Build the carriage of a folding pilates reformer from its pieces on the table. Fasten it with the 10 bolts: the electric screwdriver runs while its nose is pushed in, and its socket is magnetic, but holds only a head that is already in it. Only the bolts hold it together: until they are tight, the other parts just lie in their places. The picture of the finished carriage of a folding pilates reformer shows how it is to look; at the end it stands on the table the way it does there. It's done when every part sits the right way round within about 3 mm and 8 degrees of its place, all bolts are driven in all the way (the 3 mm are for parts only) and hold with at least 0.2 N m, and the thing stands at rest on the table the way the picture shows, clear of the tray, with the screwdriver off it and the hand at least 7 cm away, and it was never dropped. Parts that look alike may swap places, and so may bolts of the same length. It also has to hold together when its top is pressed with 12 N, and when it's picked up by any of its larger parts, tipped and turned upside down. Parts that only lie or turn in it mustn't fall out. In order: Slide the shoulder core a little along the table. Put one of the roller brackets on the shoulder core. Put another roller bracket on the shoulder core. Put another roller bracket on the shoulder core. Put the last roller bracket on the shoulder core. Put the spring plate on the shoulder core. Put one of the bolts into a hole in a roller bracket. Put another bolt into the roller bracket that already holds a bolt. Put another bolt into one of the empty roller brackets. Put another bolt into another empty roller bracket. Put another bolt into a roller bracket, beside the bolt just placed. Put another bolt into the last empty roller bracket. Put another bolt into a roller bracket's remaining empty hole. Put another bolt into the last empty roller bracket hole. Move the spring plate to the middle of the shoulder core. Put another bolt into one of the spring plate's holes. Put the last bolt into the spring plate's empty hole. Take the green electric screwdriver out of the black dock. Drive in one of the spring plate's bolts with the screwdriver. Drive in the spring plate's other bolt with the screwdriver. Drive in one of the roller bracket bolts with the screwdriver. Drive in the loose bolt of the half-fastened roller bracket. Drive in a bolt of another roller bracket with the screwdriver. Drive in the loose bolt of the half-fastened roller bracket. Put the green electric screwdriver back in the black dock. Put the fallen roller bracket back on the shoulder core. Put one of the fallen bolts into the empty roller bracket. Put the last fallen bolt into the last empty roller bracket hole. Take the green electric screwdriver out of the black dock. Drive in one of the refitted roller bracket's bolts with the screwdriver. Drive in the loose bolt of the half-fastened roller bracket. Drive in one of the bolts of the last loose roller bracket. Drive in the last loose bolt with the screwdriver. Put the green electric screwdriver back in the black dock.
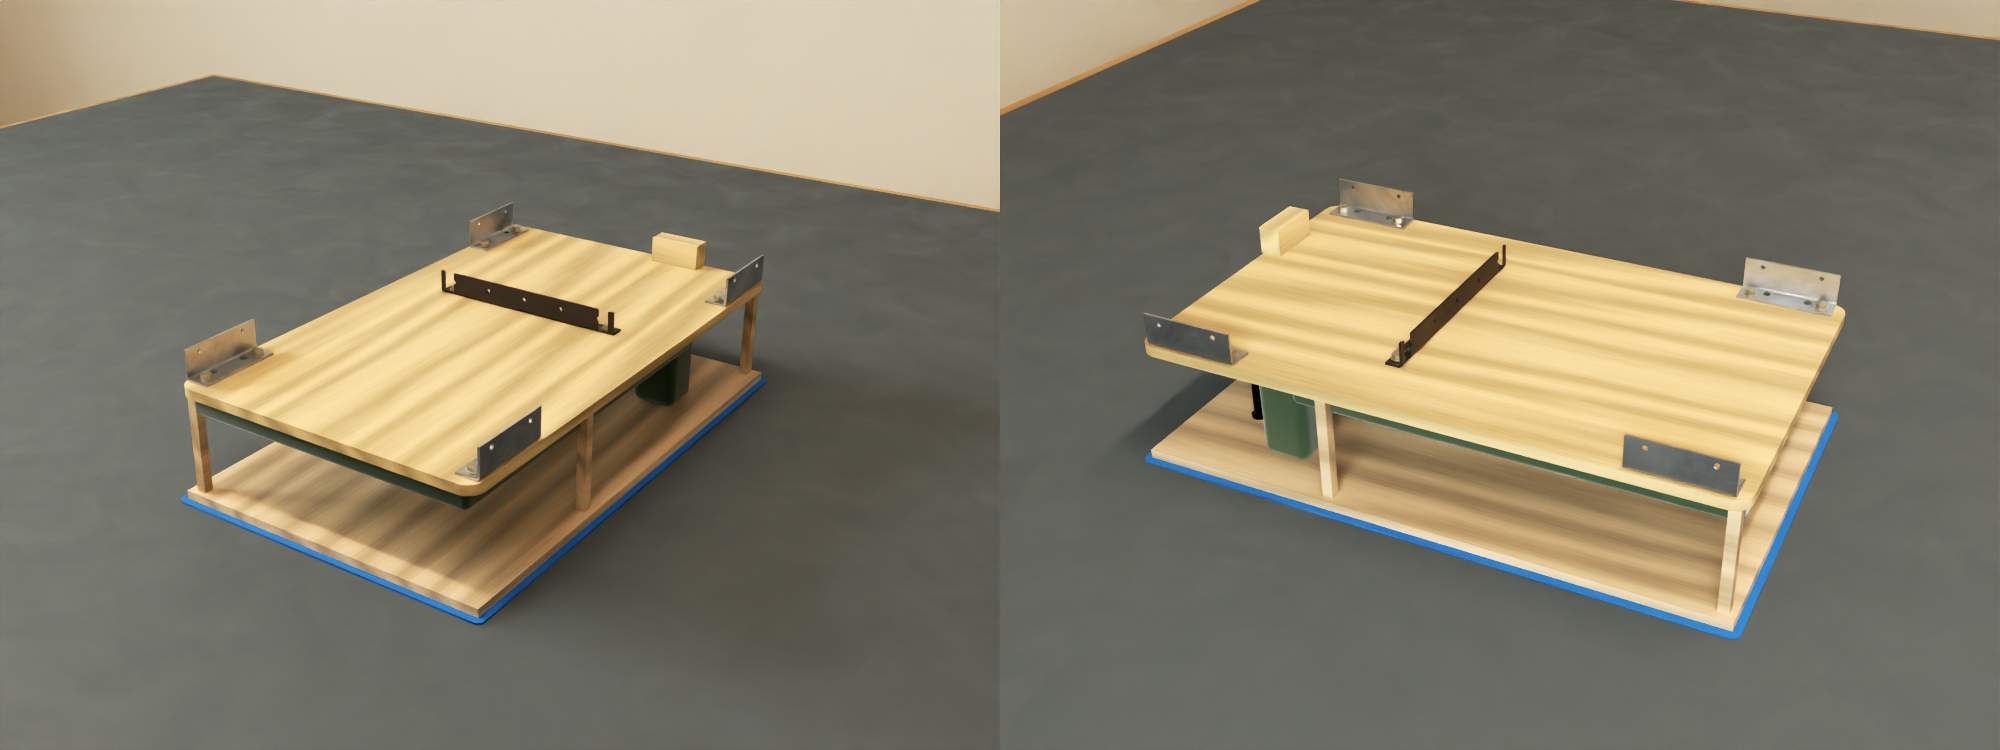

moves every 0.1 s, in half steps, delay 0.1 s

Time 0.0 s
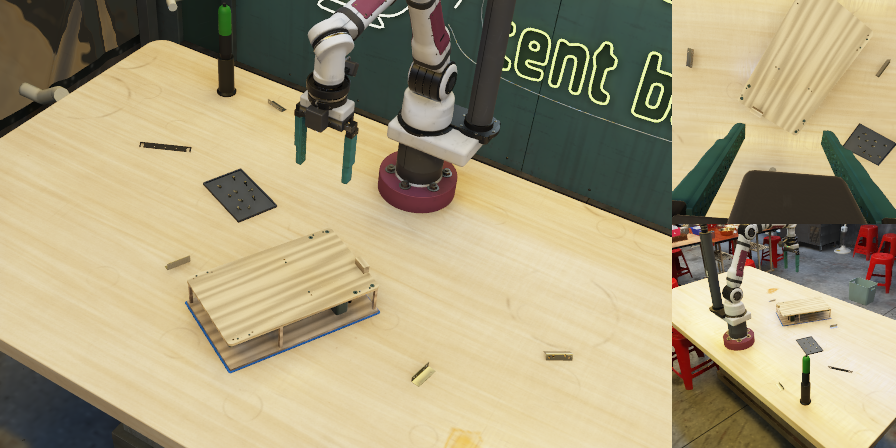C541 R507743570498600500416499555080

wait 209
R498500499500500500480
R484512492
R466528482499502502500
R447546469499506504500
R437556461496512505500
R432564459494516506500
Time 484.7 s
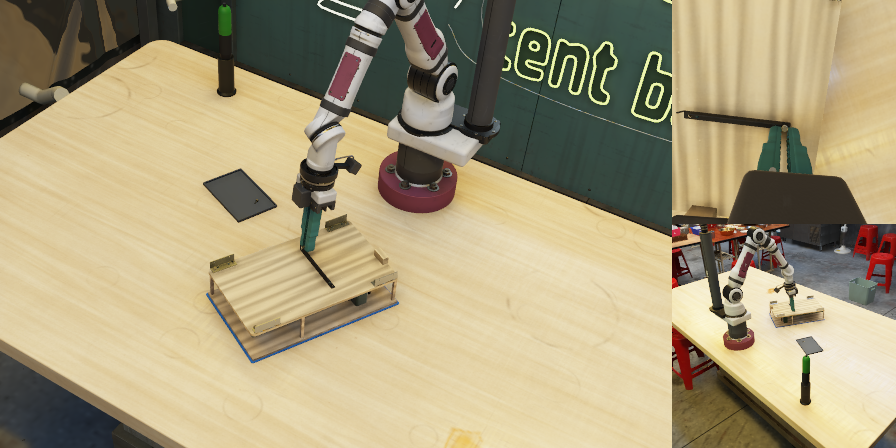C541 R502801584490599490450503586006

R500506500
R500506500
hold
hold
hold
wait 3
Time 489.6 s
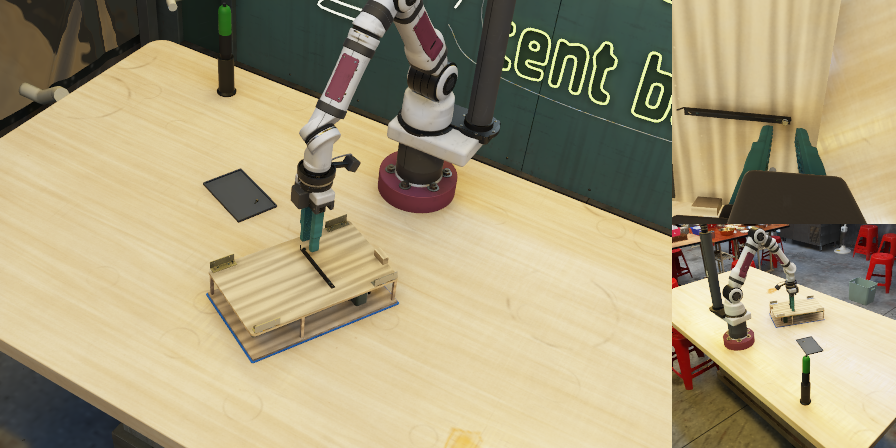C541 R503799585495600497451500587023

hold
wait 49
R497492501499502502500
R495484507497504501488
R481480523494516498500
R465482541493532491500
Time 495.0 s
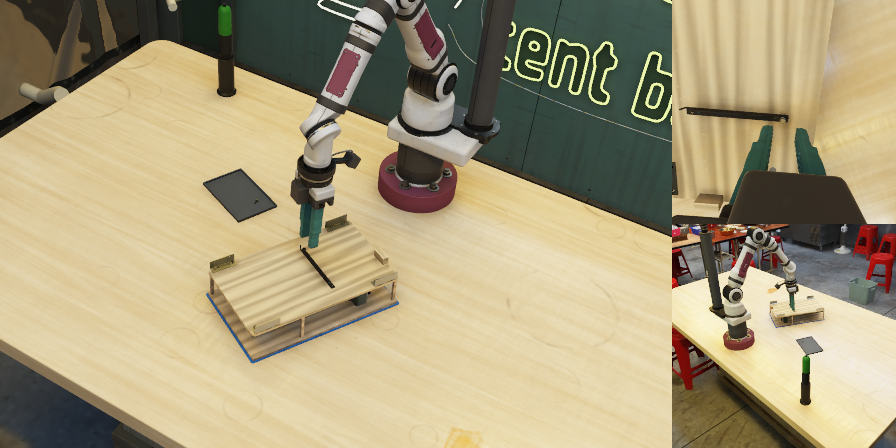C541 R503797586494600496453501588017

R458484547491544484500
R461488546487552476500
R466492543485556471500
R468494542481558470500
R471494541478556471500
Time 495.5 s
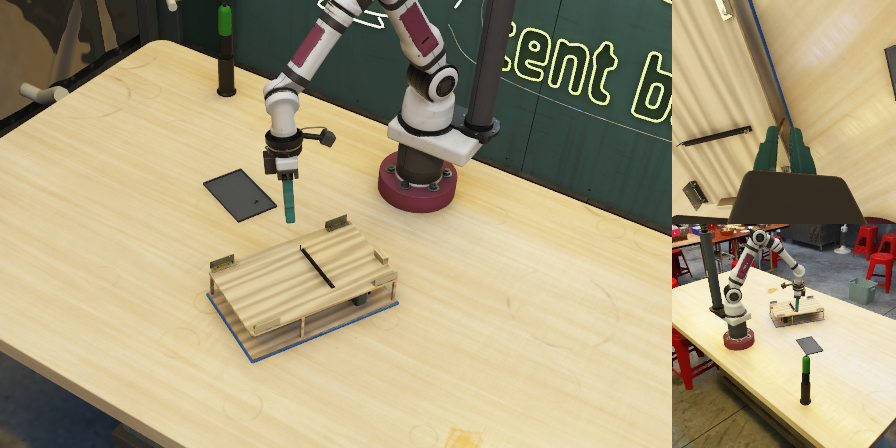C541 R494794597510598484496517599011

R472496539478554473500
R473498539477554475500
R475500540475554474500
R477502541473554474500
R477504541473554476500
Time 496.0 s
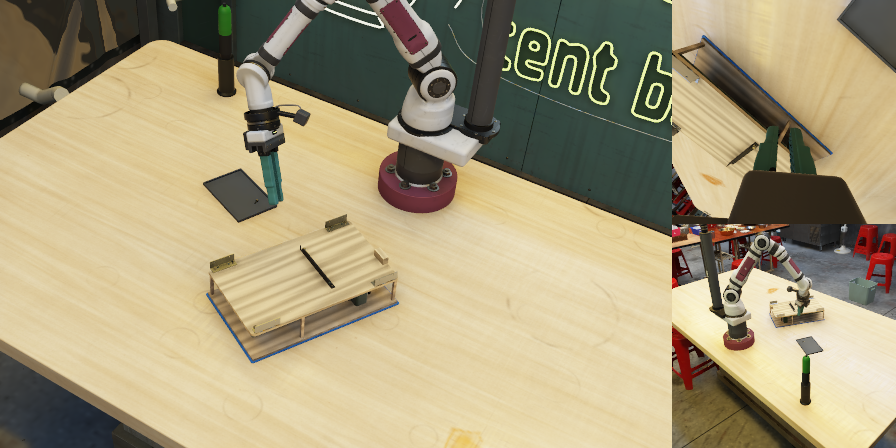C541 R487793607518587455549532581011

R479506541472554477500
R480508540472552477500
R482510538470552477500
R482512538470554477500
R485516537472554477500
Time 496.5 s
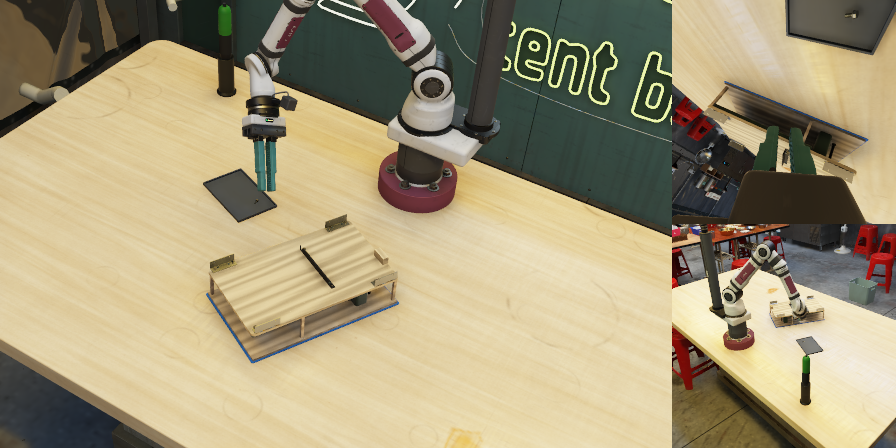C541 R482795617506568427586533538011

R485518537471554479500
R485522537471556479500
R487526536471556479500
R489530537474556478500
R489536537476554479500
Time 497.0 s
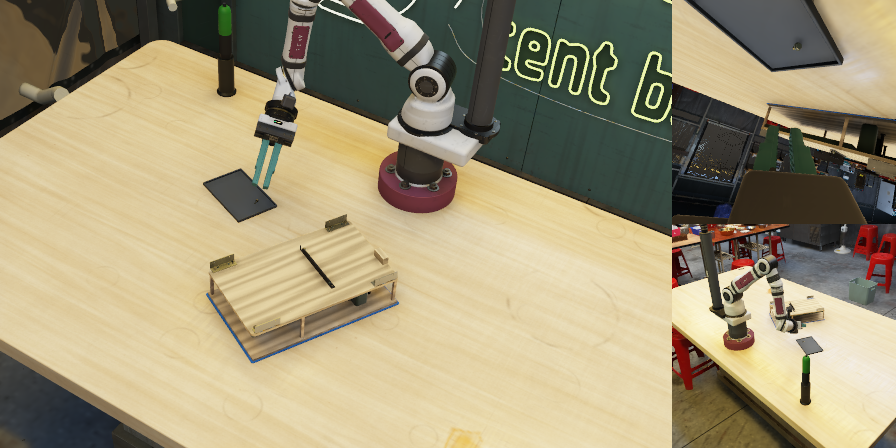C541 R479800626477547415597518484011

R490546539479550480500
R490554539485544482500
R494550530492530487500
R497540516496514492500
R498526506
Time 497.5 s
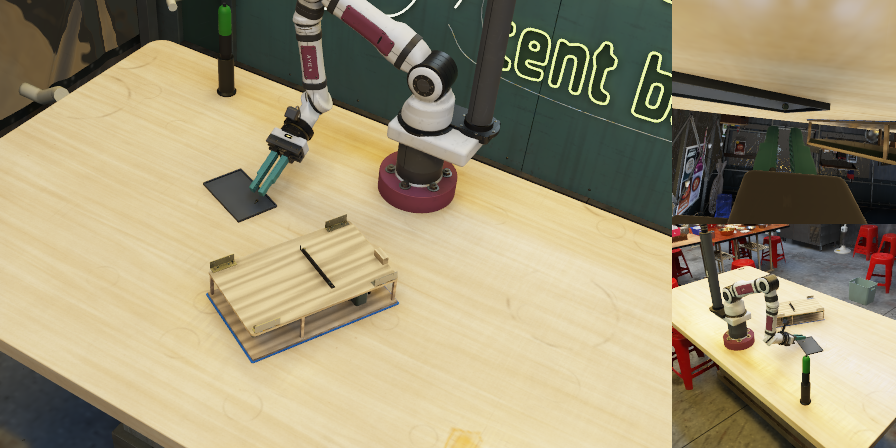C541 R476811634454540421586499449011

R499516502501502498500
hold
R500502500
hold
hold
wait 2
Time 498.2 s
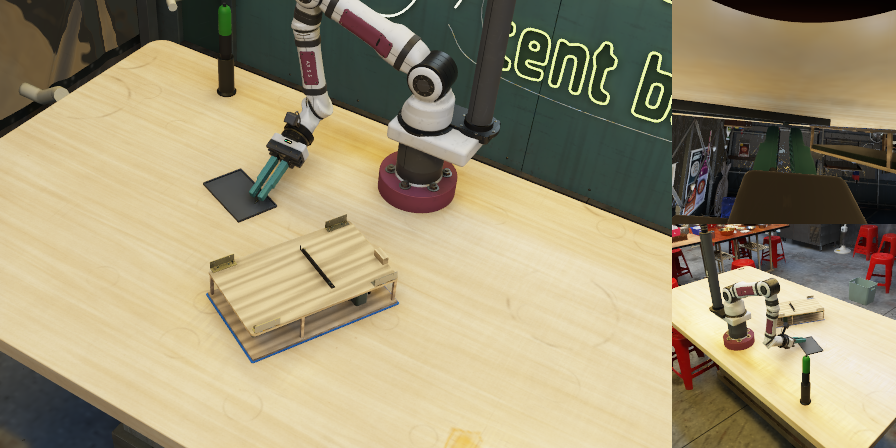C541 R476815635453540422585498447011

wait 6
R500502500500498500500
R501506498500494500500
R501508498500494500500
R500506500
R500504500
